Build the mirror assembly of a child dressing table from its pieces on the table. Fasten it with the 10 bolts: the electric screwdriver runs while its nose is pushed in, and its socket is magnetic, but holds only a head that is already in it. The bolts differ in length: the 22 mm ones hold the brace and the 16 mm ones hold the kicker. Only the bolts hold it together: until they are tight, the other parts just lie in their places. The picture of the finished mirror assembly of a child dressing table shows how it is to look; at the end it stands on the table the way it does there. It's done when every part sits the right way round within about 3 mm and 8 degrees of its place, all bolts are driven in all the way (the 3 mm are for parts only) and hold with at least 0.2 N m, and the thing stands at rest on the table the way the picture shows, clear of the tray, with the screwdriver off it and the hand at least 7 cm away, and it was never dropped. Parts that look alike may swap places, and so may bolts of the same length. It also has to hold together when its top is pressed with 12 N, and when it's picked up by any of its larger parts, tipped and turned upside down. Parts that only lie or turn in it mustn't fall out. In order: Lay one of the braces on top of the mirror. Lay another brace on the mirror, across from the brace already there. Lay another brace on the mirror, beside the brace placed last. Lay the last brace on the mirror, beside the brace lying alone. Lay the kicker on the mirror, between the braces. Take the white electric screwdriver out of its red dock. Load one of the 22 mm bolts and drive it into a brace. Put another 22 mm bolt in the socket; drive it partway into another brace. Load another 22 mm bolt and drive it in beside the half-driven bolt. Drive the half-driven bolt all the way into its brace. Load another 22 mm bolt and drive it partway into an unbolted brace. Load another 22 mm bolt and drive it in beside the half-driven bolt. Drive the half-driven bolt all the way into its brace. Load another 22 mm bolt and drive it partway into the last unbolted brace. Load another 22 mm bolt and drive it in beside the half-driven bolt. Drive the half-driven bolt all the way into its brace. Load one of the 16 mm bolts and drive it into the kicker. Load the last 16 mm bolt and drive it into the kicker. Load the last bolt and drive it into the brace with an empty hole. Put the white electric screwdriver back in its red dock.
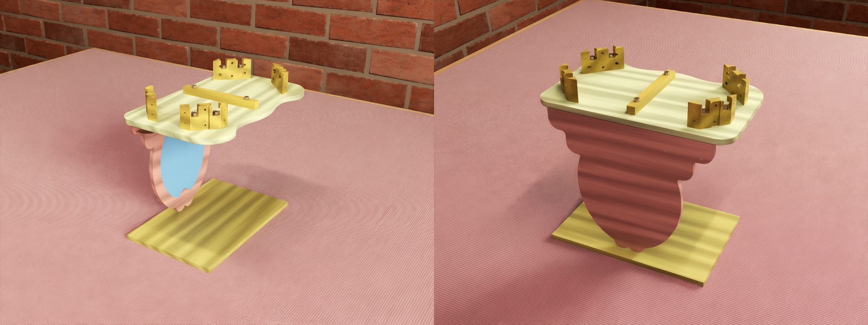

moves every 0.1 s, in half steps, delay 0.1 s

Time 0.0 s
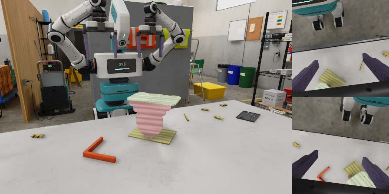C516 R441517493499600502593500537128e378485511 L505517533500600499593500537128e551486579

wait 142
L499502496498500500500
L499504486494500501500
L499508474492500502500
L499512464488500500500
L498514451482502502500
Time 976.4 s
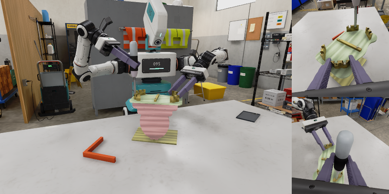C516 R489521446582554483478503402032e410538505 L530555454433558454444501583050e615517548

hold
hold
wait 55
L500500500
L500500500500498500500
L500500500500496500500
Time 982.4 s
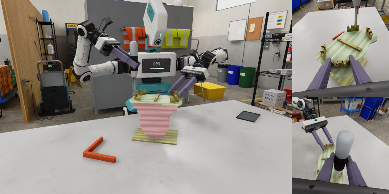C516 R490521446582554483478503402032e410538505 L530555454433558454444501583050e615517548

L500500498500494500500
hold
L500500500500496500500
L500500500500496500500
L500500500500494500500
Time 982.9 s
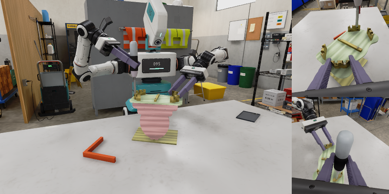C516 R490521446582554483478503402032e410538505 L530555454434558452441501581050e615516549

hold
L502500500500496500500
L502500500500496500500
L502500500500496500500
L502500500500496500500
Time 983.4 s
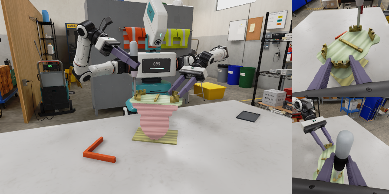C516 R489521446582554483478503402032e410538505 L530555454436558449439501579050e615514549

L502500500500494500500
hold
L502498500500496500500
hold
hold
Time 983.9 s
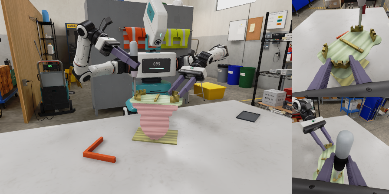C516 R489521446582554483478503402032e410538505 L530555454438558447436501577049e615512550

hold
hold
hold
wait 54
L500498502500500500514
L500498502500500500512
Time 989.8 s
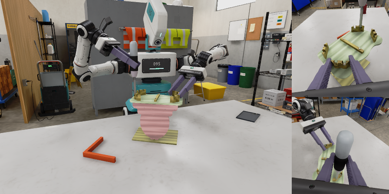C516 R490521446582554483478503402032e410538505 L530555454438558447435501576049e615512550

hold
hold
hold
L502500502
L505498503
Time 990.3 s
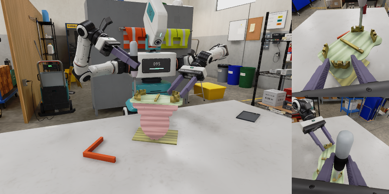C516 R490521446583554483478503402032e410538505 L530555454438558447435501576061e615512550

L507492507
L512484510
R498496502 L515476513
R498492500 L515472513
R498488500 L513466514
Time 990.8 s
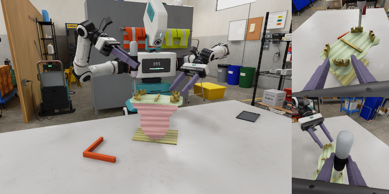C516 R490521446583554483478503402032e410538505 L533551456438558447435501576061e617510553

R500486502 L513460514
R500484502 L511464512
R500482500 L507478507
R502486500 L505490503
R502492500
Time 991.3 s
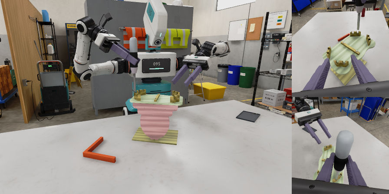C516 R489517446582554483478503402032e411536504 L536543459438558447435501576061e619508557

R500494502 L500498500
hold
hold
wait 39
R502498500 L502500502
R504498499500498500500 L504500501500498500500 B500500497
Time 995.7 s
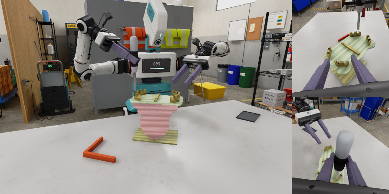C516 R490517446582554483478503402032e411535503 L536542459438558447435501576061e619507557

R506498499 L507500503 B500500493
R508498500 L509500502 B500500490
R514498499500498500500 L513500504500498500500 B500500488
R522498500500496500500 L519500504500496500500 B500500485
R526498499500494498500 L524498505500494500500 B500500482
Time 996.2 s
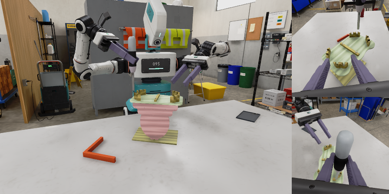C516 R488517446582554482477503403032e411535505 L534543459437558448436501577061e619507555

R528498496500494498500 L528500507500494500500 B500500480
R534498495500494500500 L532500506500494500500e513490522 B500500479
R540498496498494500500 L538500507500492500500 B500500479
R542498498498492500500 L538498509502492500500 B500500479
R542498496500492500500 L540500508500492498500 B500500479
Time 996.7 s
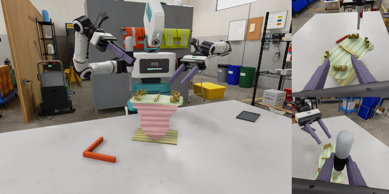C516 R485517446582554481476502403032e410534509 L532543458437558448437501578061e620506552

R542498494500492500500 L540502508500492498500 B500500479
R542498496500494500500 L538500509500492500500 B500500481
R540498496500494500500 L538500509500492500500 B500500483
R538498496500492498500 L536498507500494500500 B500500486
R534498497500494498500 L532498508500494500500 B500500489
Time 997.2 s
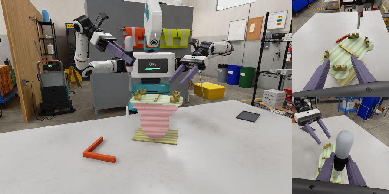C516 R485517446582554481475503403032e411531511 L532543458437558448437502578061e622505550

R530498498500496500500 L528500507502494500500 B500500492
R524496497500496500500 L522500506 B500500495
R518498498500496500500 L517500503500498500500
R514498499 L515500501500496500500
R510498500498498500500 L511500502
